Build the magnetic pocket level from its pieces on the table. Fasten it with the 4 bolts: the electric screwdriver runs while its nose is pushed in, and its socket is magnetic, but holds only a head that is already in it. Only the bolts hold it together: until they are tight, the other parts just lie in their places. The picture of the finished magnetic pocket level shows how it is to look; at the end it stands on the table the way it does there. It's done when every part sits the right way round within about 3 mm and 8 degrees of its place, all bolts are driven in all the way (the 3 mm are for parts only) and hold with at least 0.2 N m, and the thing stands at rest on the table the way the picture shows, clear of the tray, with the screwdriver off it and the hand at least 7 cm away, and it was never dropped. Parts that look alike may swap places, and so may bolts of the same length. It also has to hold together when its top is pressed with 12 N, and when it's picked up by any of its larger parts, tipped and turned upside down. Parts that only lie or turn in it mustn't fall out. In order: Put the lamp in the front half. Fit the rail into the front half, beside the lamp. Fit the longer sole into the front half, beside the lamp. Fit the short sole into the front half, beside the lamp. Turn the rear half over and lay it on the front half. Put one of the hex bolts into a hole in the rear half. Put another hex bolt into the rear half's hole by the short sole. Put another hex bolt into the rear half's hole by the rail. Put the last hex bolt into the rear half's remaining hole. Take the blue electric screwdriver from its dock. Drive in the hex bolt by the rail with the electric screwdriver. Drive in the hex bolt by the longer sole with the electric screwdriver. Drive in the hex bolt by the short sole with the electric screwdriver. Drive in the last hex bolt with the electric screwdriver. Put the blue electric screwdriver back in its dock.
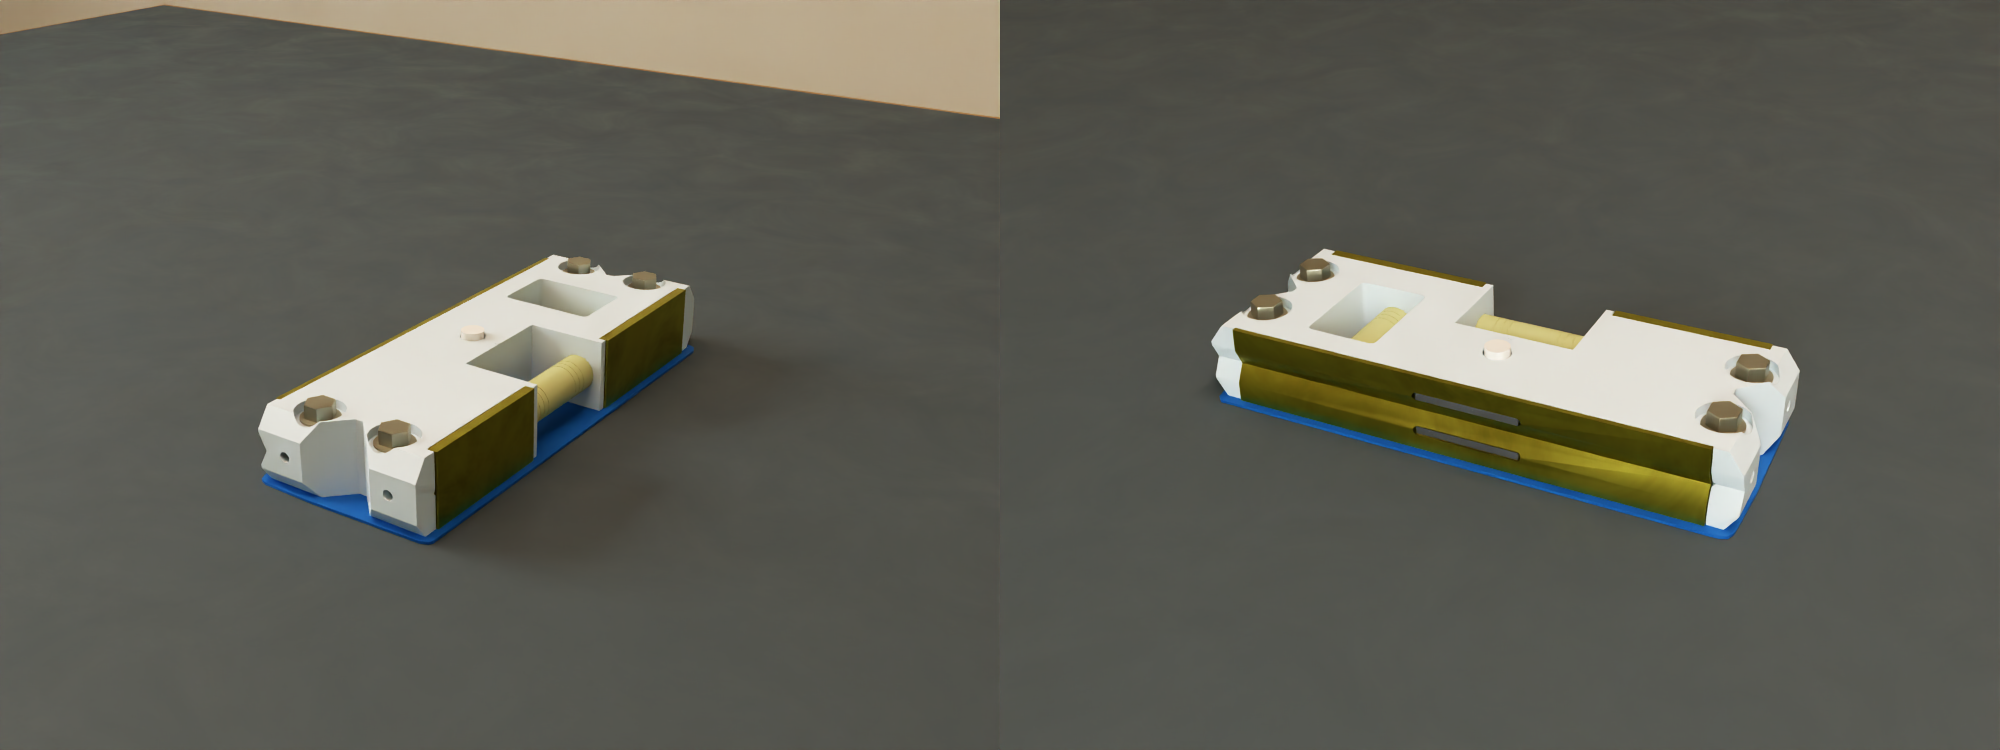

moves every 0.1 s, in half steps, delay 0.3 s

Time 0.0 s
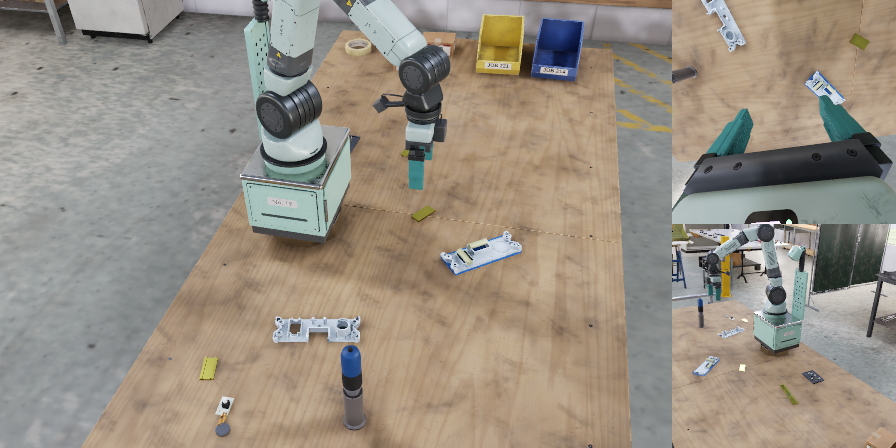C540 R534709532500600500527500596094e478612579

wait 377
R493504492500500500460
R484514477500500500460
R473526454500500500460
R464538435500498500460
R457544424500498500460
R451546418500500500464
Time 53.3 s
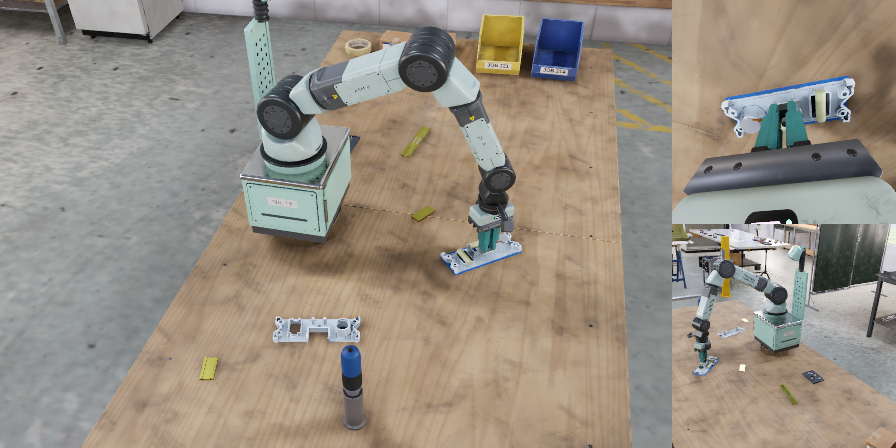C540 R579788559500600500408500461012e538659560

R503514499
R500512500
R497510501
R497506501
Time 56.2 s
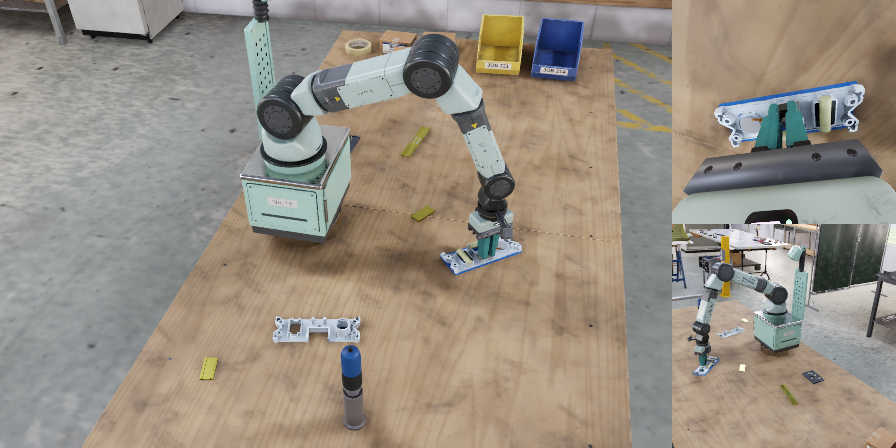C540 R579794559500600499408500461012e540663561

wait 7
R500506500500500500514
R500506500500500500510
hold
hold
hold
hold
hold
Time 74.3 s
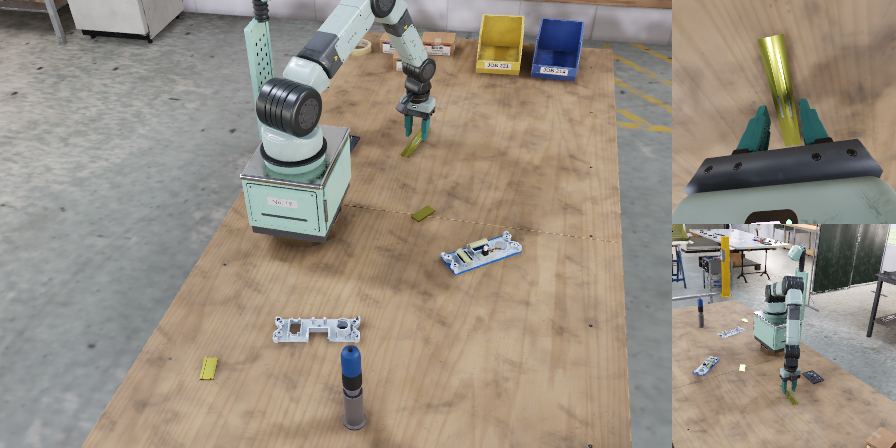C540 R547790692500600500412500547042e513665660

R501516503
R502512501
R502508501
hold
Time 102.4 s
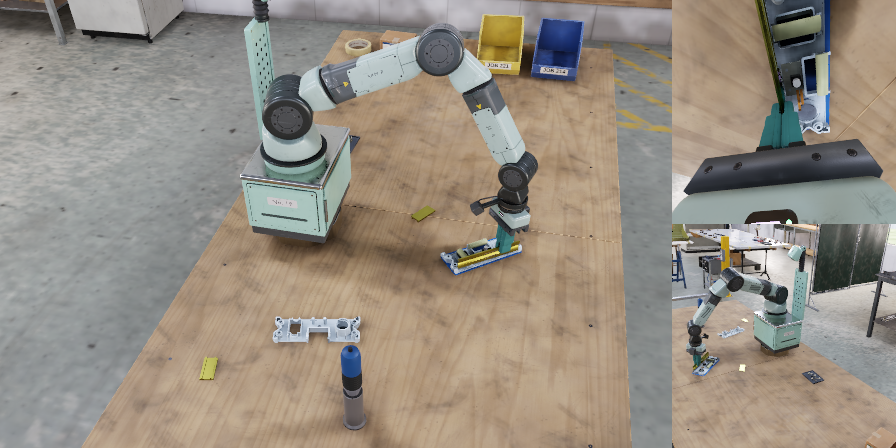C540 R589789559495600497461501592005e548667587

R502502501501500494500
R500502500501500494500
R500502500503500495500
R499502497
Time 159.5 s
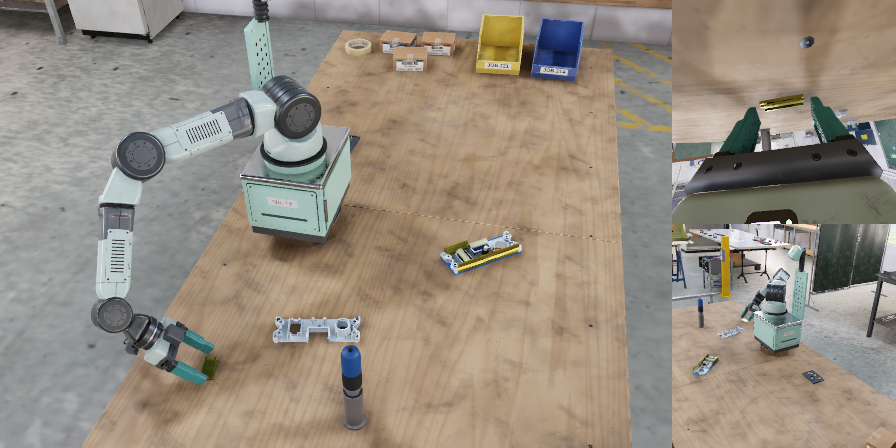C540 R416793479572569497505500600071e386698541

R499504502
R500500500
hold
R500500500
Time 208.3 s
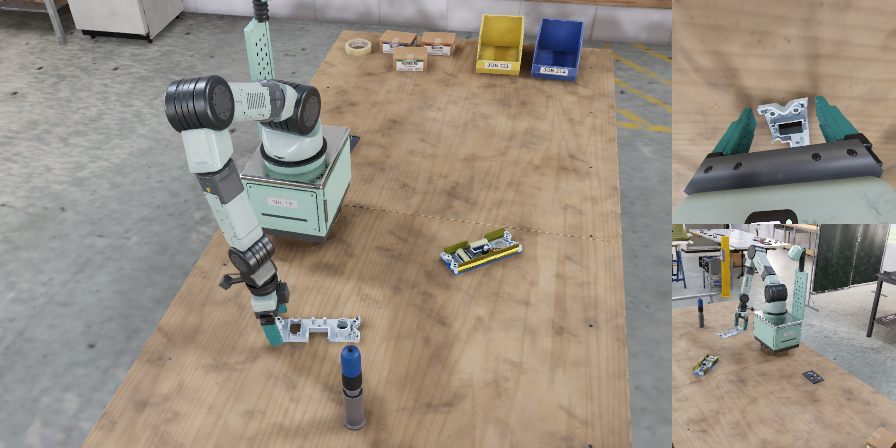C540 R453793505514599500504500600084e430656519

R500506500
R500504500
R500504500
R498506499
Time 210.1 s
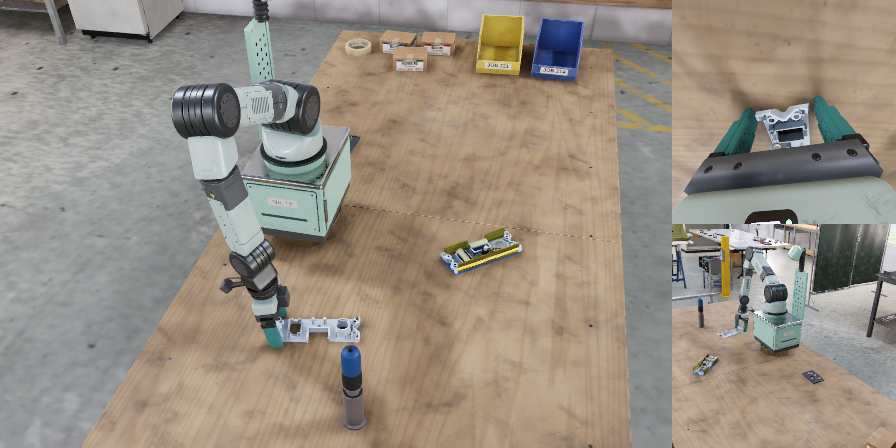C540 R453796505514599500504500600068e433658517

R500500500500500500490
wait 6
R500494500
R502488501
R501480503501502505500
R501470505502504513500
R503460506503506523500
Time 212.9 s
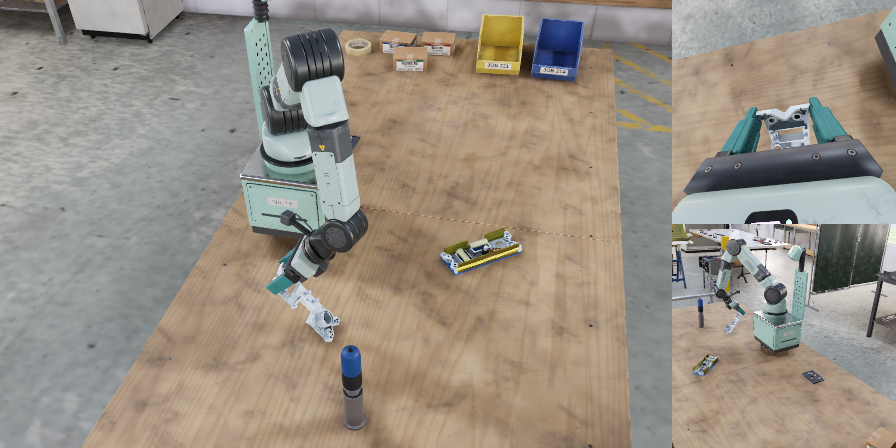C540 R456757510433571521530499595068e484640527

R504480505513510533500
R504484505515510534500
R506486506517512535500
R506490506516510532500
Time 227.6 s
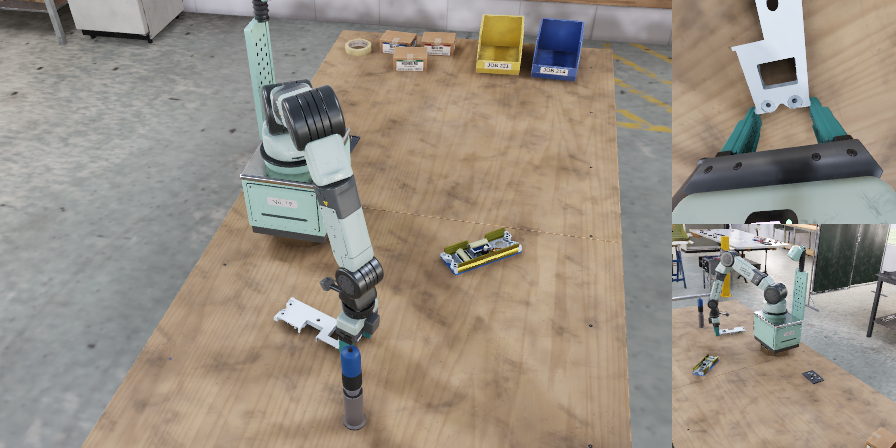C540 R496794491494600505553499585068e482660512

R526480522502528501500
R533490526501534503500
R536496530501536503500
R538500534501536503500
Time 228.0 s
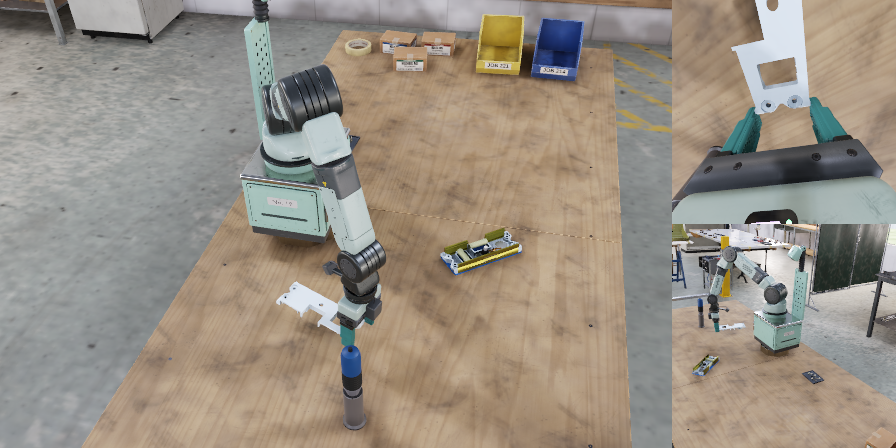C540 R499785493494600506561499579068e483652518

R538500534502536501500
R538498534502536501500
R537496536501536503500
R538494538499536502500
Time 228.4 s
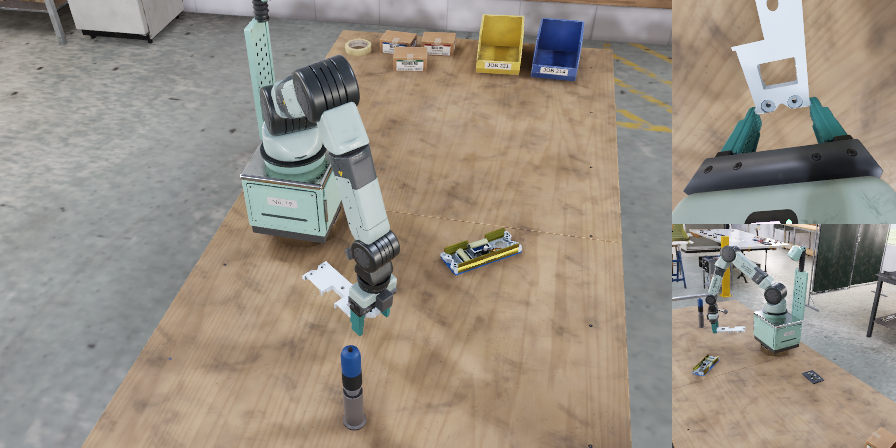C540 R506784499494600508578500562068e489651521

R539496541499536502500
R536500542501536503500
R536500542501536503500
R535498543501536503500
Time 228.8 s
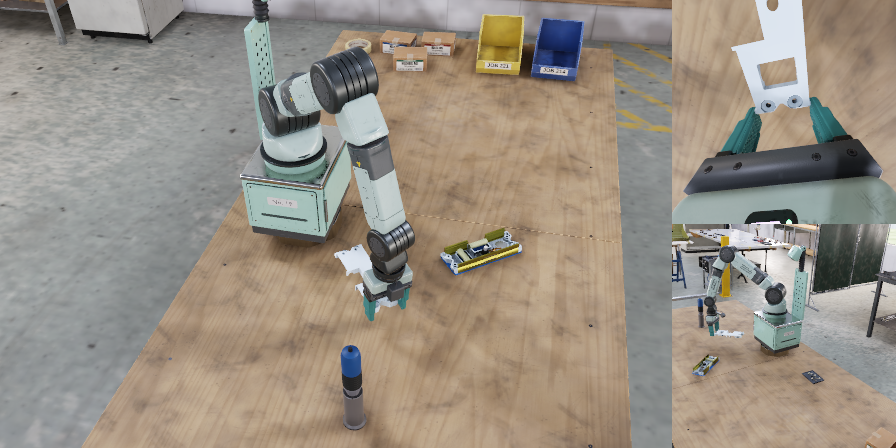C540 R515783507496600509592501538068e497649525

R537496545498536503500
R541496545498536503500
R538496546499536502500
R535496548499536502500
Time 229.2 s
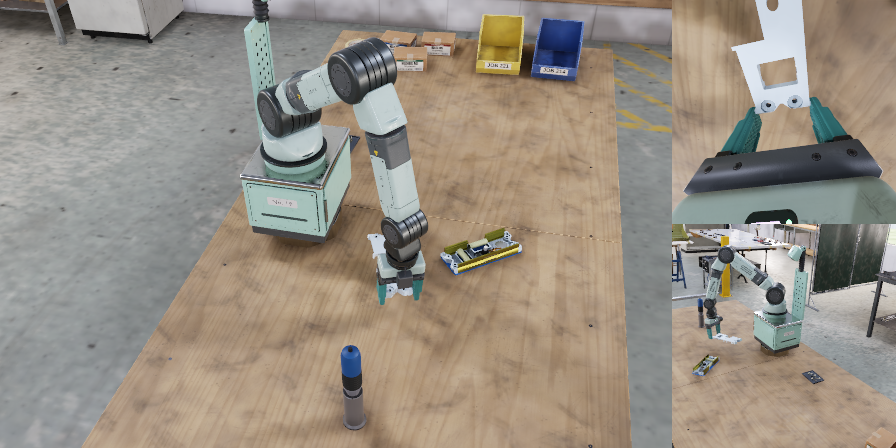C540 R522783516496599510599503512068e506648531

R534496550499536502500
R534496550499536502500
R533496551497536501500
R530496552496536502500
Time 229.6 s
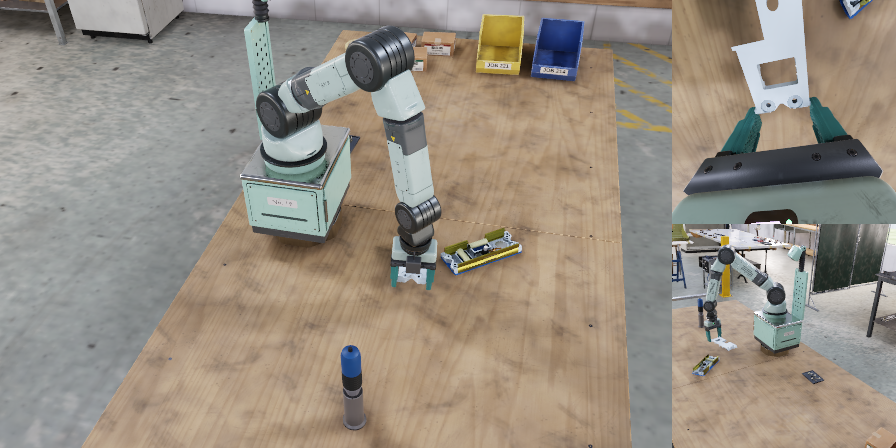C540 R530782526497600509599505484068e514646540

R525498552496536502500
R524498554497536501500
R523498553497536501500
R520498549497536501500
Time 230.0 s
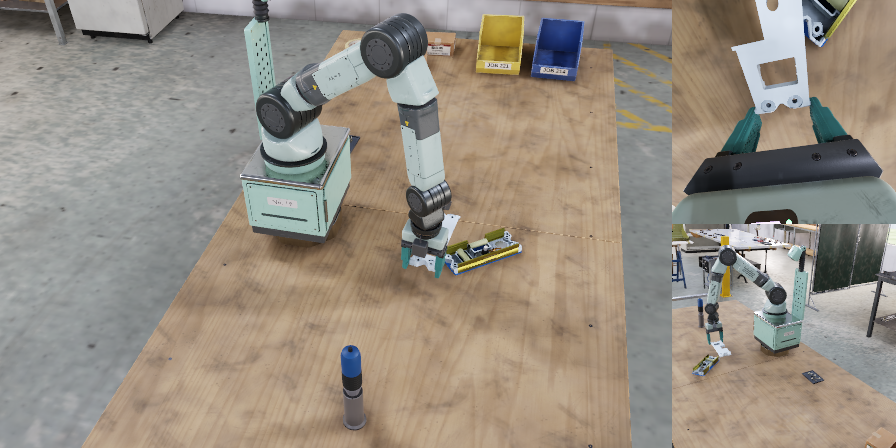C540 R537782537498600507590505457068e522645550

R521500552496536500500
R519502555496536500500
R514502555496536500500
R511498548497534498500
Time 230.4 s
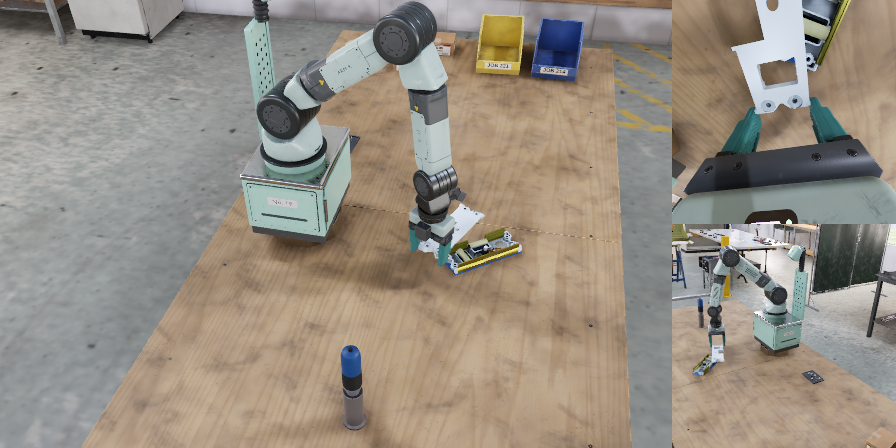C540 R542781549499600505575505434068e527644561

R509498544497534498500
R507500539497532498500
R507506532498522499500
R504510521500510500500
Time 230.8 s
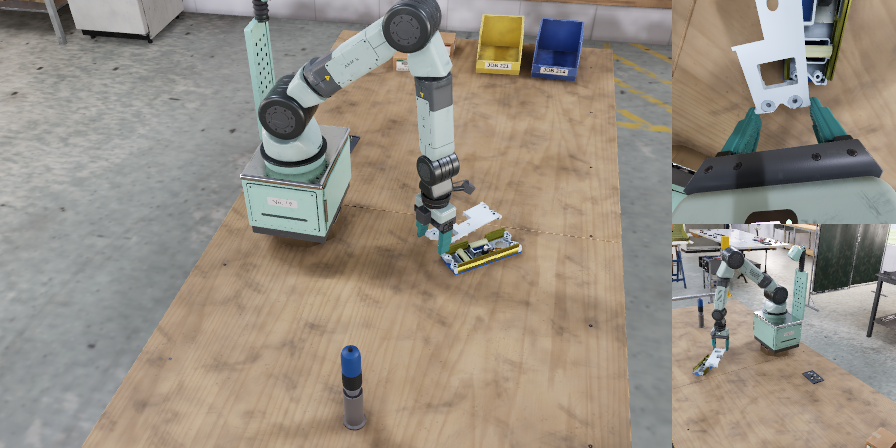C540 R546781560500600502554501416068e531643572

R503510511
hold
hold
hold
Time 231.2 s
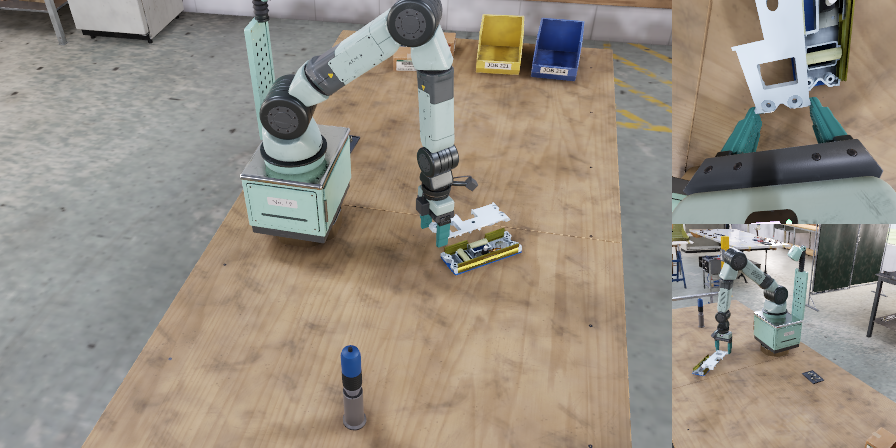C540 R547783567500600500539500408068e533644578

hold
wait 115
R503500495
R506500485502500501500
R511502474506500501500
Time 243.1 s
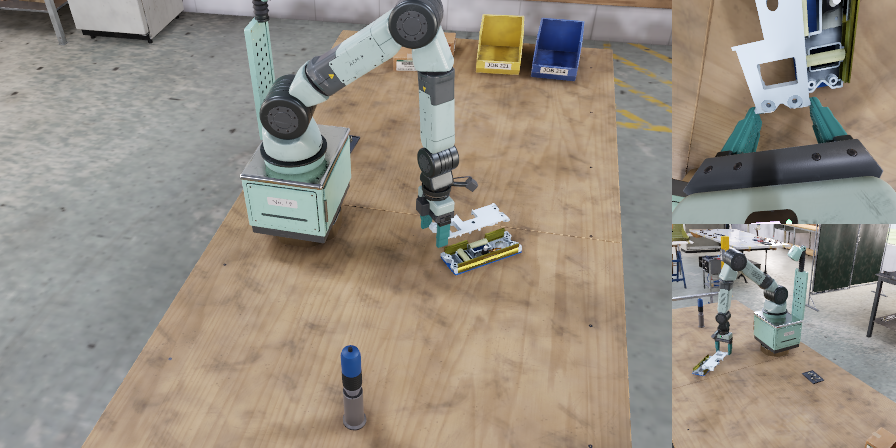C540 R547783567500600500539500408068e534645578

R515502467511500502500
R516500461511500502500
R515500458510500503500e502514469
R513502461510500503500
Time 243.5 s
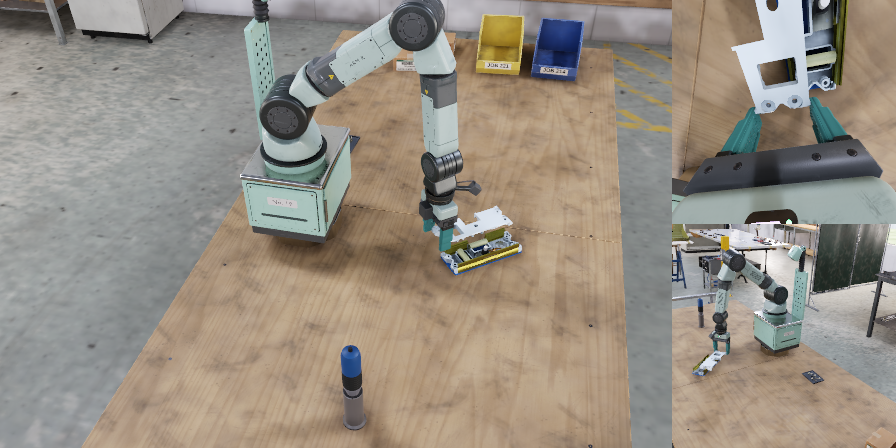C540 R549784562499600504539504408068e534646574

R515502467510500503500
R512506479
R506512490
R502514497
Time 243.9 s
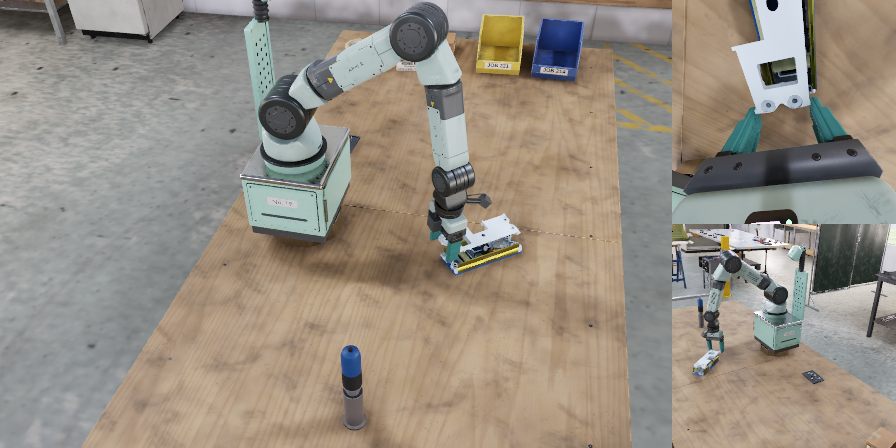C540 R552784555497599511539511409068e534649570

R500512500
hold
R502502501
hold
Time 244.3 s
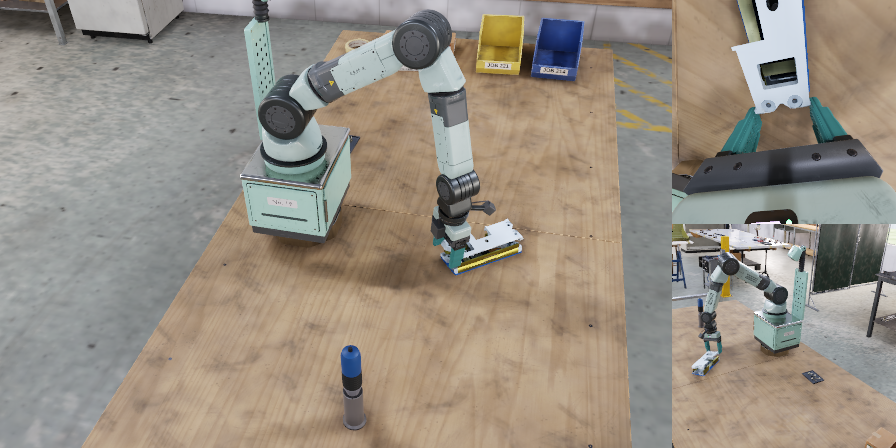C540 R553786553496599512539513409068e536652567

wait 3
R500500500
R500504500
R499506502
R499506502
R500506500
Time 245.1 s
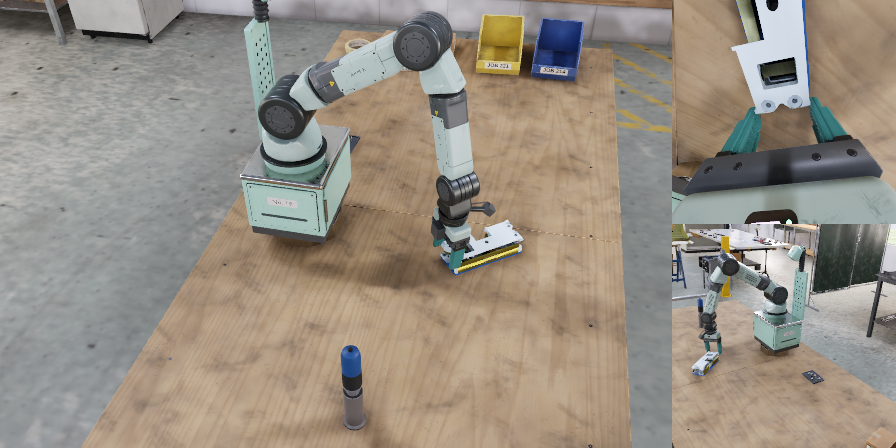C540 R553787553496599512539512409068e536653567

R500506500
R499506502
R497504501
R498502499
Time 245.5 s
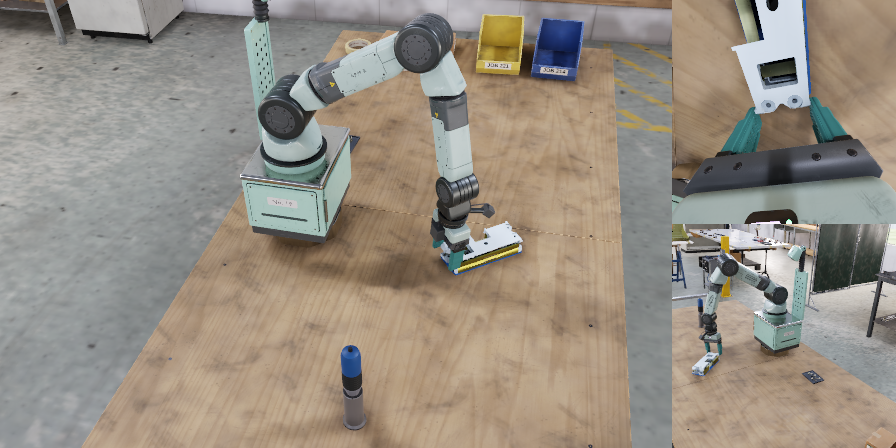C540 R553788553496599512539512409068e537653567

hold
hold
hold
hold
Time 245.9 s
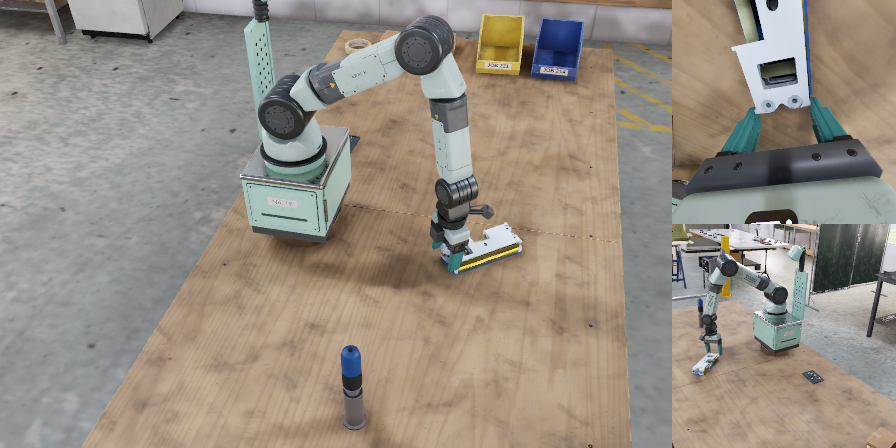C540 R553789553496599512539512409068e537654566

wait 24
R503498499
R501498498
hold
R501500498
R503502499498500499500
R503502499493500496500
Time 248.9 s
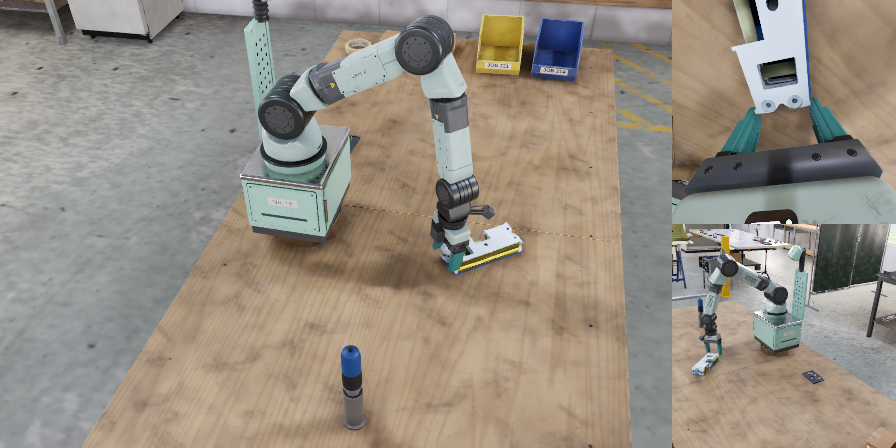C540 R553789553496599512539512409068e537654566

R502504501486500492500
R500504500484500491500
R500504500483500493500
R501504498485500494500
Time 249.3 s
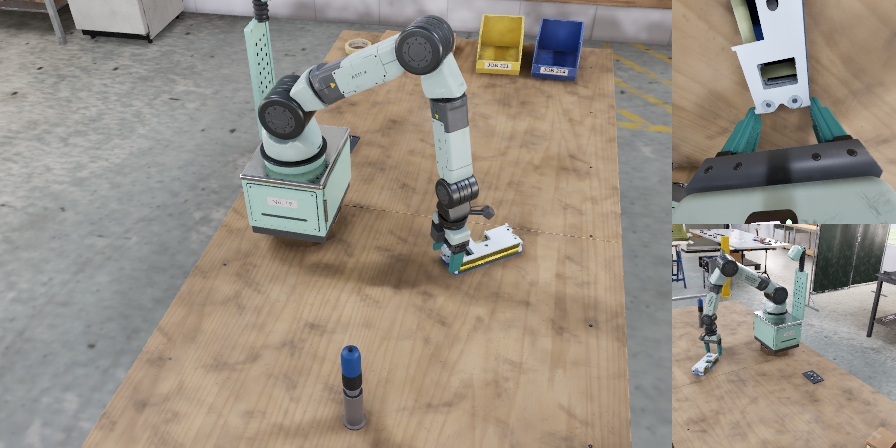C540 R553790553497600509539510408068e537654566

R500502500489500496500
hold
R501500503502500501500
R501502503506500501500
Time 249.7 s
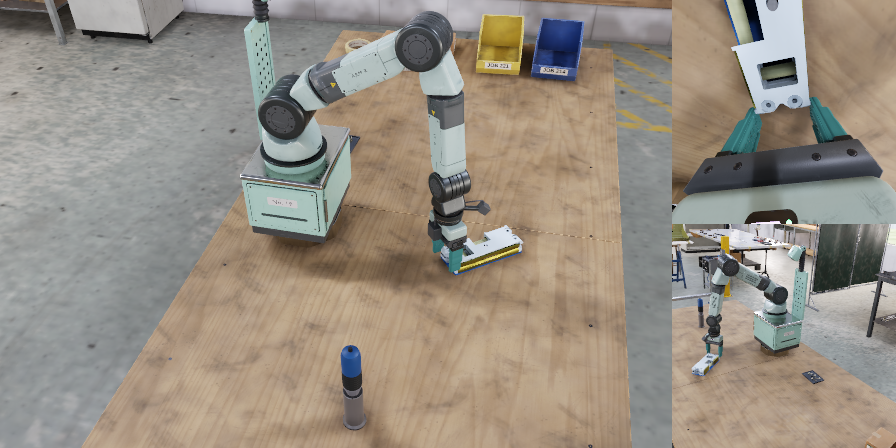C540 R553791552503600497539496408068e537653568

R499502502506500501500
R500500500
R500500500502500501500
R498500499
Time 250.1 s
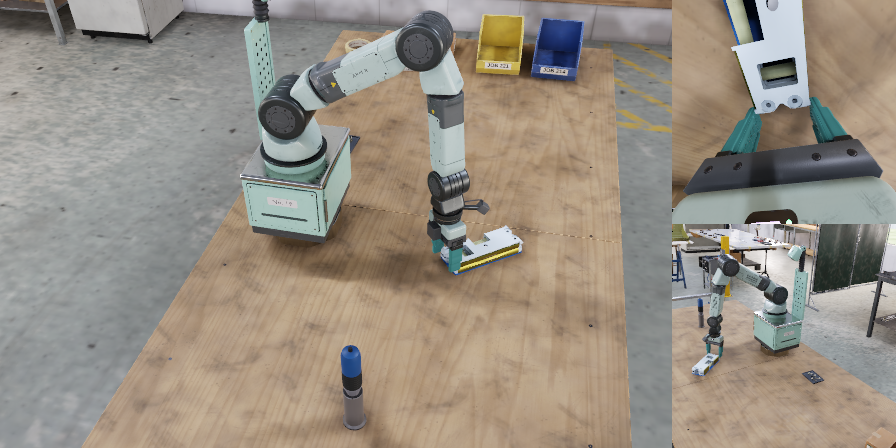C540 R553791553503600497539496408068e537653568

R499500497
R501500498
R503500499
R501502498
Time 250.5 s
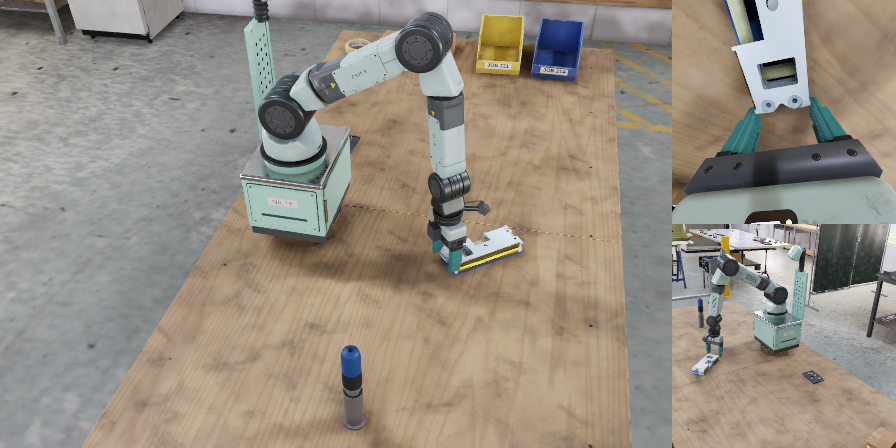C540 R553791553502600499539498408068e537653567

hold
R501502498
hold
R499500502
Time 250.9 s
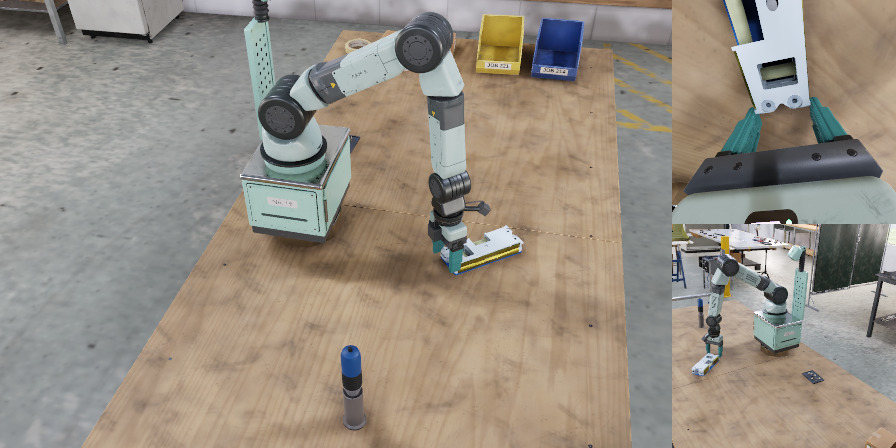C540 R553791553502600499539498408068e537653567

hold
R499500502502500501500
R499500502
R499500502
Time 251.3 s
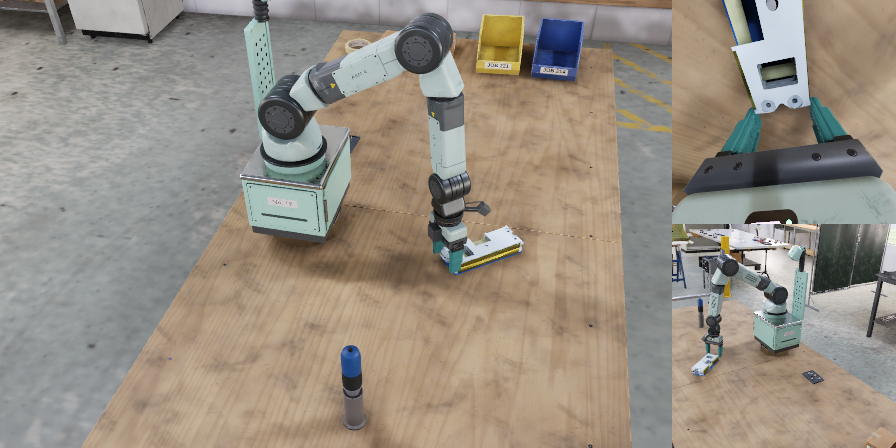C540 R553791553502600499539498408068e537653567

hold
hold
hold
R499500502
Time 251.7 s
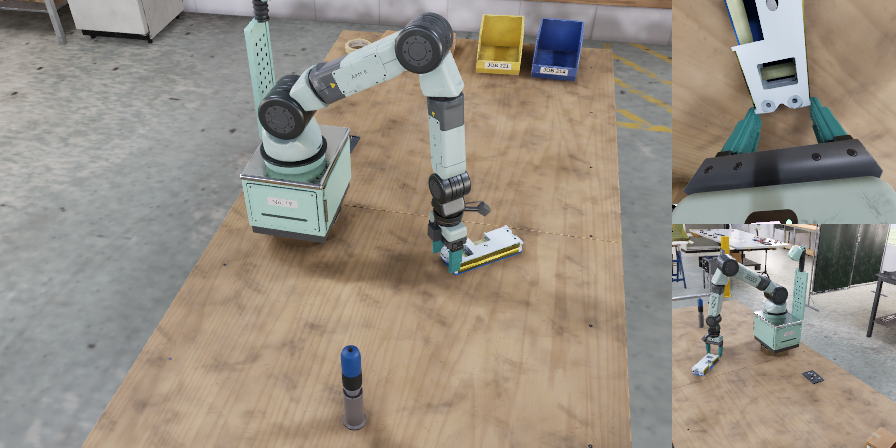C540 R553791553502600500539499408068e537653567

hold
R500500500
hold
R498502499
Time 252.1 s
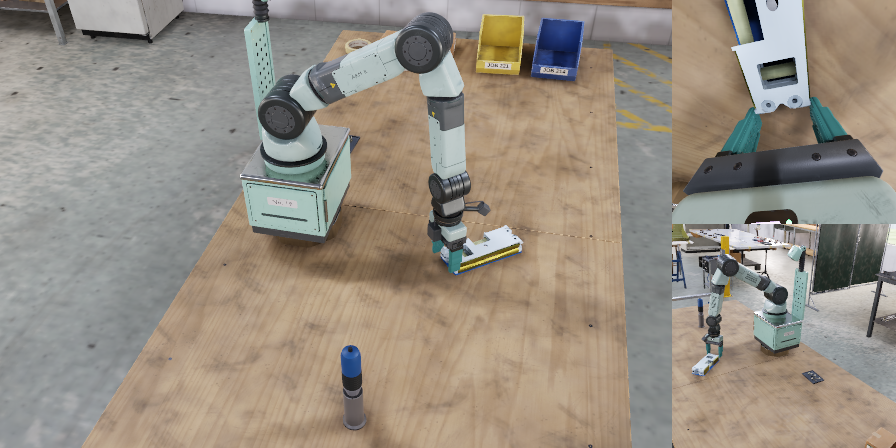C540 R553791553502600500539499408068e537653567

hold
hold
R498500499501500503500
hold
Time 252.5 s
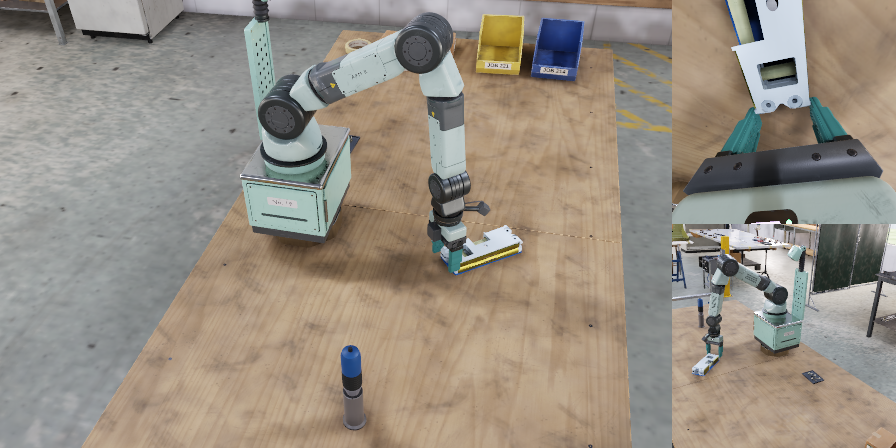C540 R553791553502600500539499408068e537653567

hold
hold
hold
hold
